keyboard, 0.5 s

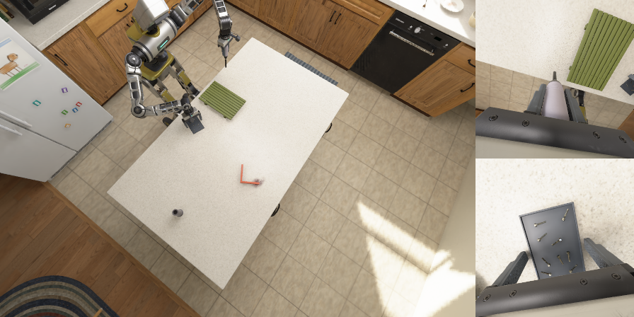R -282 1351 702, 9 99 -14, -83 0 -55, 110. L -44 1076 1097, 0 100 0, -53 0 -85, 34. Base. Camera 1364, 3 95 30, 100 -4 0

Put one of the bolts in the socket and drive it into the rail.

R> d1 r44 s4 i2 e13 j1 x42 L> x10
